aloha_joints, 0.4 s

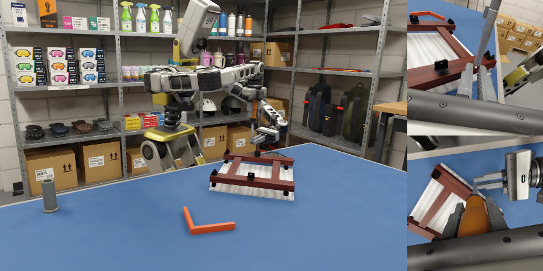R joints 94 4 -83 89 -86 97 -79, 389 62 234, 0 0 -100, 26 97 1, 35. L joints 48 46 -72 84 146 -65 78, 392 74 101, -26 -94 -21, -96 26 0, 9. Torso joints 384. Base. Camera 1036 -1170 507, -58 77 -26, 80 60 1
[0.831, 0.804, -1.250, 1.474, 2.545, -1.141, 1.362, 0.08, 1.648, 0.065, -1.446, 1.551, -1.501, 1.701, -1.387, 0.32, 0.384, 0.000, 0.000, 0.000]

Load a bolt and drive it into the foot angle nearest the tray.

[0.830, 0.805, -1.250, 1.475, 2.545, -1.141, 1.362, 0.09, 1.672, 0.062, -1.425, 1.539, -1.478, 1.723, -1.390, 0.00, 0.384, 0.000, 0.000, 0.000]
